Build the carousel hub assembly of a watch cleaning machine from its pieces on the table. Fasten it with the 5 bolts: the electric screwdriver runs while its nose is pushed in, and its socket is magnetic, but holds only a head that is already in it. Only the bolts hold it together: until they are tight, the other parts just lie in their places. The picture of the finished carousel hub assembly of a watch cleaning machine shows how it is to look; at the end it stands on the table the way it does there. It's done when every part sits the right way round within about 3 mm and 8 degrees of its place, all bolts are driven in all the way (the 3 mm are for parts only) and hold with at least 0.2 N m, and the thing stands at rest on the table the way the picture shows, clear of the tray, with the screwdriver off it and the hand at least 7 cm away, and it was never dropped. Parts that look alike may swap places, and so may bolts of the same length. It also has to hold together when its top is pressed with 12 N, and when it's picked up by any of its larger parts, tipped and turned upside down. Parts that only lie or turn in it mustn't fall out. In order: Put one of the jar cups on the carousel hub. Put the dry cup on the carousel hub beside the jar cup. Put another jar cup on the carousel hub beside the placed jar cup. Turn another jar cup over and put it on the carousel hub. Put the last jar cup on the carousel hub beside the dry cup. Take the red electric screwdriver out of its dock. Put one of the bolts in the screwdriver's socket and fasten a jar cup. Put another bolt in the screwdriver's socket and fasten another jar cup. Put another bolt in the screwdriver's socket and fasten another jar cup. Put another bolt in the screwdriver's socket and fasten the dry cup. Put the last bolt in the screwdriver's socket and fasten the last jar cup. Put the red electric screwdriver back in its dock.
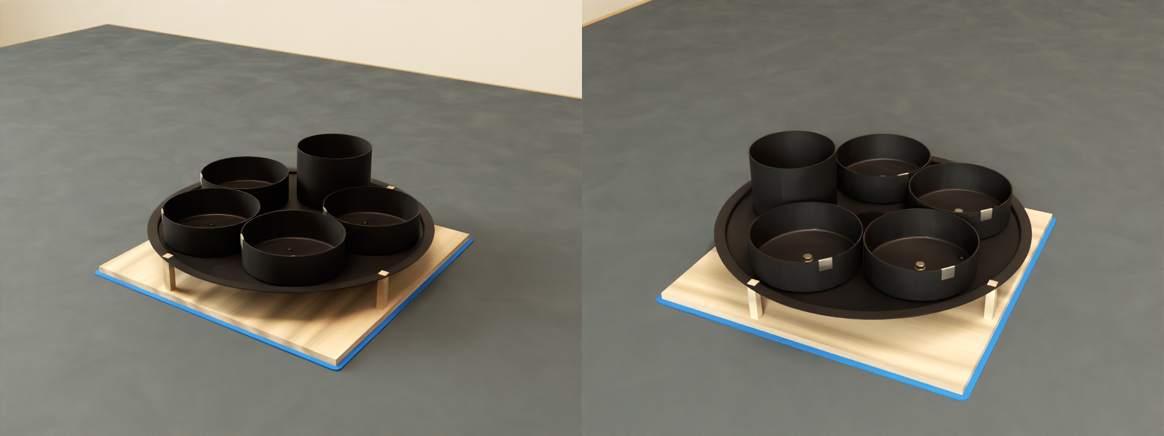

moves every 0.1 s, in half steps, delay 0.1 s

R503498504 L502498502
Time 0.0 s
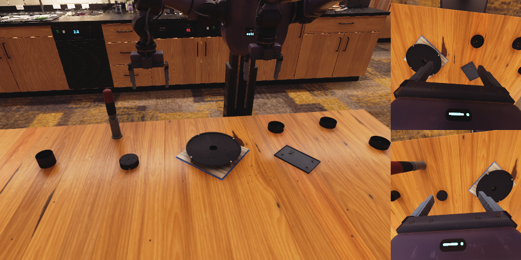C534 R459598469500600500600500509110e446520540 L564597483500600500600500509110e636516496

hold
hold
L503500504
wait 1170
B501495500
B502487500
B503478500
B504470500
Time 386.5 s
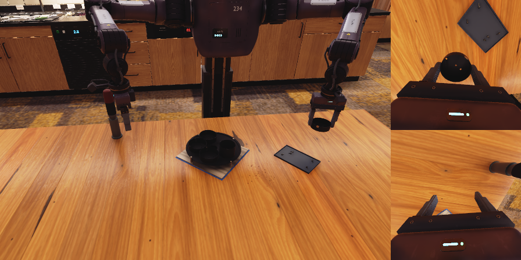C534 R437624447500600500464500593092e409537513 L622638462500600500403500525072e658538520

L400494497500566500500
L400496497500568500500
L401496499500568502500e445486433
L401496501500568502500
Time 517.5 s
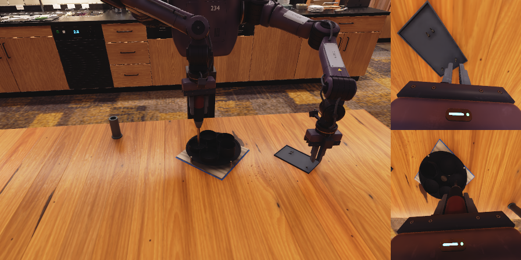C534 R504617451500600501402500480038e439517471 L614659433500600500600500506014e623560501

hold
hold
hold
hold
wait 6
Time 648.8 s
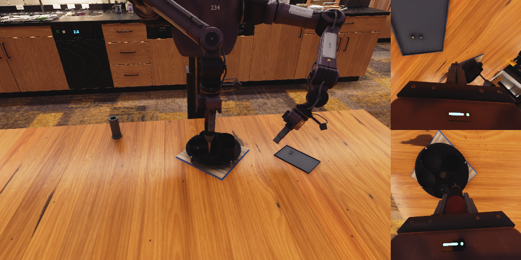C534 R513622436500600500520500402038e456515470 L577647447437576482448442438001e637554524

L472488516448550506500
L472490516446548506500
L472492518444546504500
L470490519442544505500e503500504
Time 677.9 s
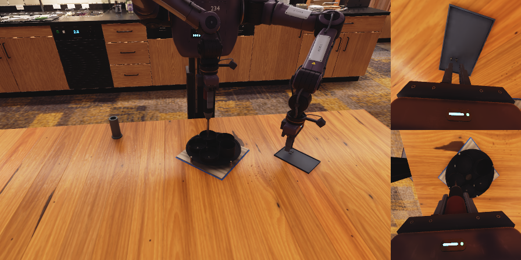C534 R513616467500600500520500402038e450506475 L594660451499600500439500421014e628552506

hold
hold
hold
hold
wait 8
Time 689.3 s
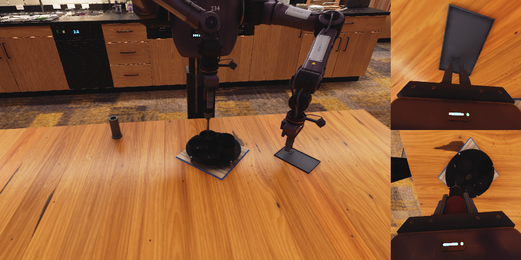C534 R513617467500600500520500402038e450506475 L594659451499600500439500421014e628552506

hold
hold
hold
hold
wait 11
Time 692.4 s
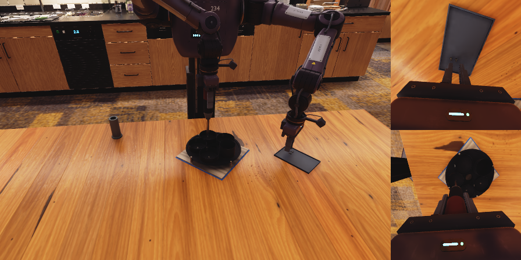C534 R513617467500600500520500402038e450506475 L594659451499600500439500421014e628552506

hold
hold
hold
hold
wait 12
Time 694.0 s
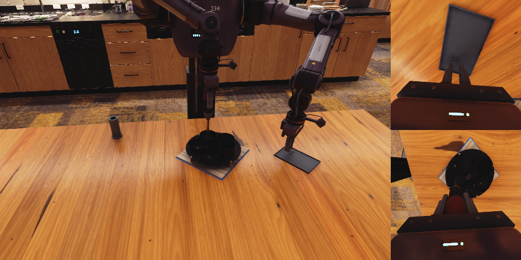C534 R513617467500600500520500402038e450506475 L594659451499600500439500421014e628552506

hold
hold
hold
hold
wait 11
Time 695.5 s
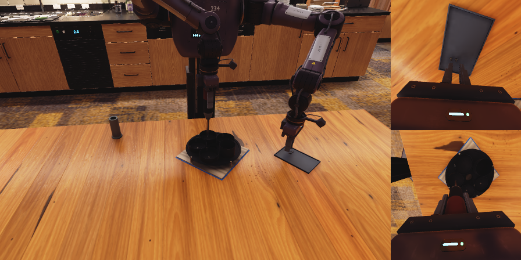C534 R513617467500600500520500402038e450506475 L594659451499600500439500421014e628552506

hold
hold
hold
hold
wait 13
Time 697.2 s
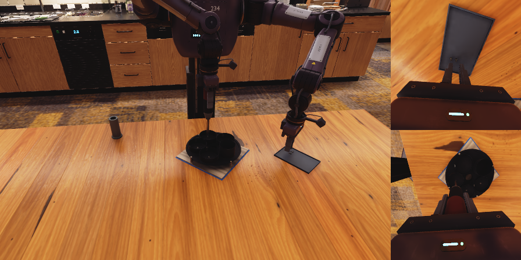C534 R513617467500600500520500402038e450506475 L594659451499600500439500421014e628552506

hold
hold
hold
hold
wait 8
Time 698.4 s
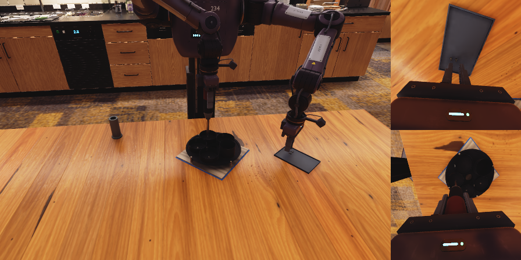C534 R513617467500600500520500402038e450506475 L594659451499600500439500421014e628552506

hold
hold
hold
hold
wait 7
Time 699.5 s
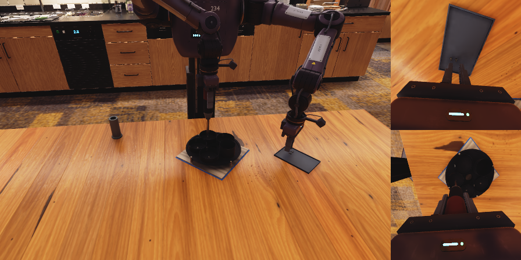C534 R513617467500600500520500402038e450506475 L594659451499600500439500421014e628552506

hold
hold
hold
hold
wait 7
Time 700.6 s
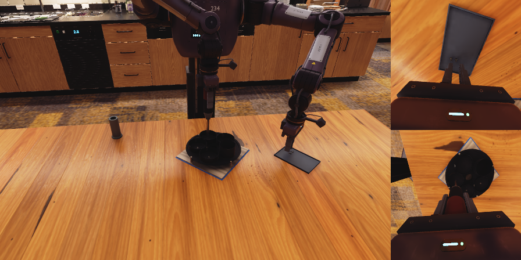C534 R513617467500600500520500402038e450506475 L594659451499600500439500421014e628552506

hold
hold
hold
hold
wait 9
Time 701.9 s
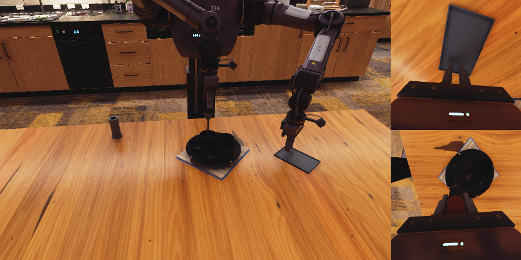C534 R513617467500600500520500402038e450506475 L594659451499600500439500421014e628552506

hold
hold
hold
hold
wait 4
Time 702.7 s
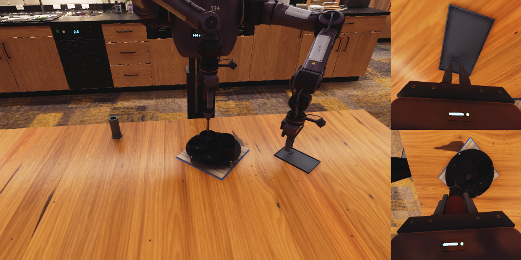C534 R513617467500600500520500402038e450506475 L594659451499600500439500421014e628552506

hold
hold
hold
hold
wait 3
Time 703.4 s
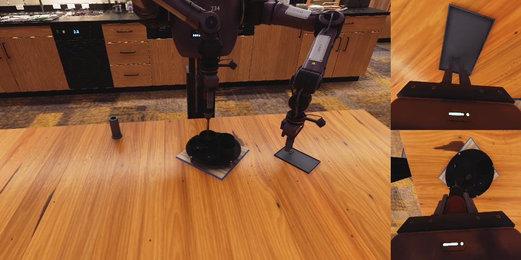C534 R513617467500600500520500402038e450506475 L594659451499600500439500421014e628552506

hold
hold
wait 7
R499502504 L498498502500494500500e495496493
R499508504 L498498502500486500500
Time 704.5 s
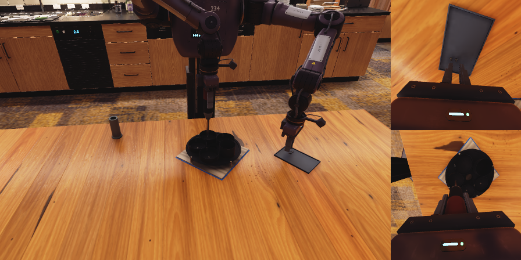C534 R513617467500600500520500402038e450506475 L594660451499600500440500420014e628552506

R500508502 L500498500500468500500
R500504502 L500498500500450500500
R498502502 L502498498500436498500
R496502503 L502498498500430498500
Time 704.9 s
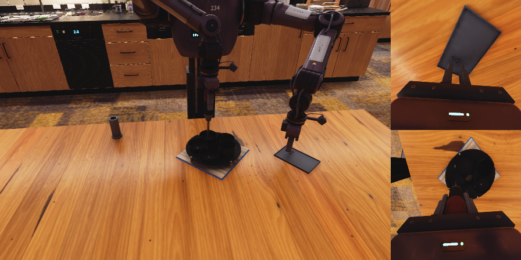C534 R514619467500600500520500402038e451507474 L594659450499600500466500406014e628553506

R496504503 L500498498500428500500
R498504502 L500496498500428500500
R498500502 L502498498500428500500e497506496
R498502502 L502498498500428500500
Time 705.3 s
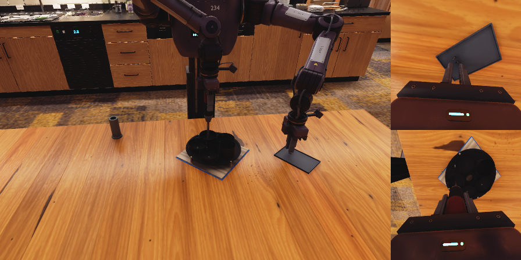C534 R513620467500600500520500402038e452508474 L595659450500600500520500402014e628556507

L500496498500428500500
L500498498500430500500
L500500498500442500500
L500500498500456500500
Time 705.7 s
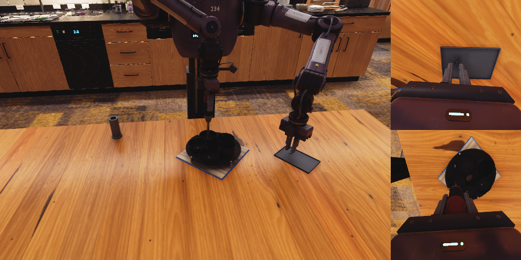C534 R513620467500600500520500402038e451508474 L595659449499600500568500426014e628557507

L500508500500474500500
L498516500500488500500
L498518502
L498514502
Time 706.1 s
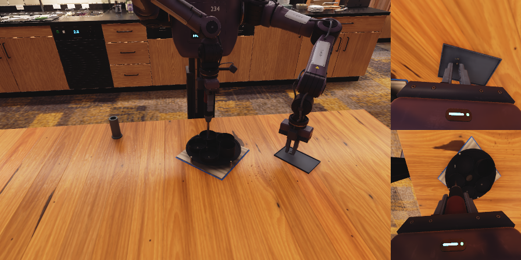C534 R513620467500600500520500402038e451508474 L595662448499600500580501440014e627559507

L498506502
L498502502
hold
L498498502500500498492
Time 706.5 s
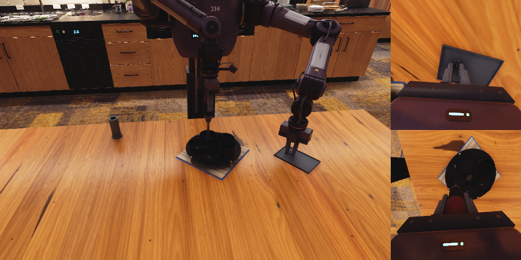C534 R513620467500600500520500402038e451508474 L595664448499600500580501439014e627560507

hold
hold
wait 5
L496498501
L494496499
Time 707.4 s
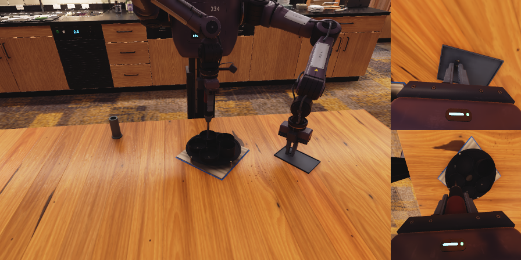C534 R513620467500600500520500402038e451508474 L595664449500600500580500439010e627560507

L491496495
L491498493
L493500495500500500514
L496500499500500500504
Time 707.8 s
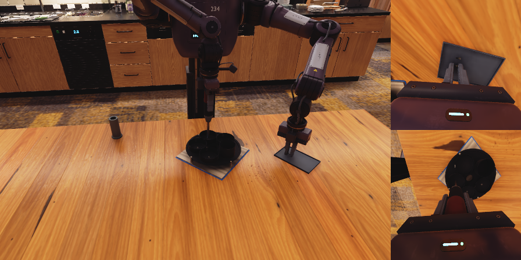C534 R513620467500600500520500402038e451508474 L594664447500600500579500439010e626561505

hold
hold
hold
hold
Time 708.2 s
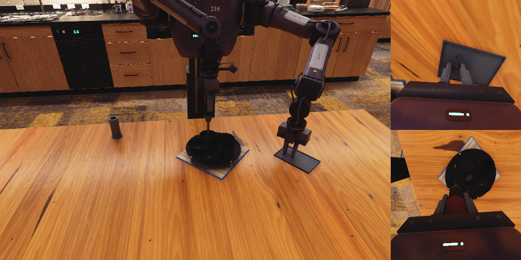C534 R513620467500600500520500402038e451508474 L594664447500600500579500439024e626561505

hold
hold
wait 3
L498490502
L498482502e502488498
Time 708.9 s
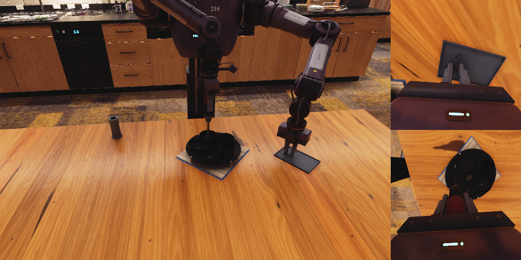C534 R513620467500600500520500402038e451508474 L594664447500600500579500439014e626561505

L498476502
L498476502500506500500
L498484502500520500500
L498494502500536500500
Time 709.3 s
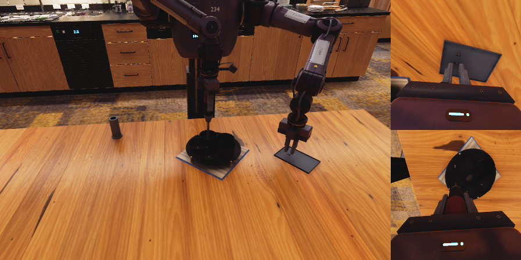C534 R513620467500600500520500402038e451508474 L594659447500600500577500436014e627558505

L497498505500552500500
L495498505500566500500
L495498505500572500500
L497498507500574500500e497486490
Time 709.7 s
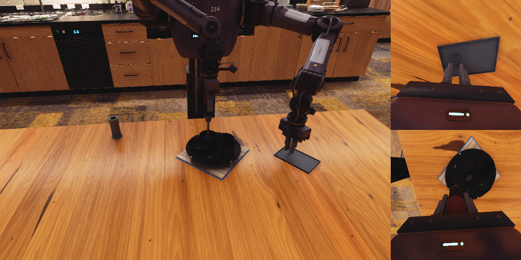C534 R513620467500600500520500402038e451508474 L593659448499600500543500410014e627557505

Re504500497 L497498507500574500500
L495496505500574500500
L495498507500574500500
L497500507500574500500
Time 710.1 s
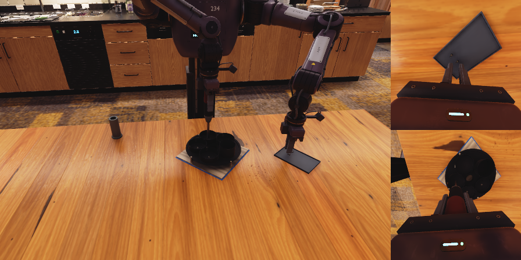C534 R513620467500600500520500402038e452508474 L593659449500600500487500401014e626553504

L499496504498568500500
L497496505498556500500
L497498505500536500500
L496498503500520500500
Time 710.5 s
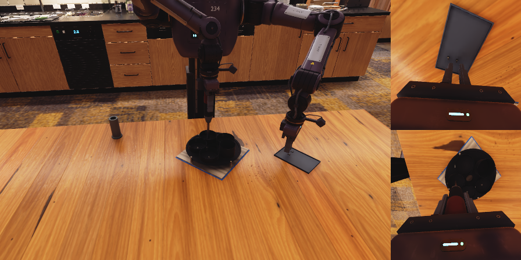C534 R513621467500600500520500402038e452508474 L592659449499600500444500417014e627552504

hold
hold
hold
hold
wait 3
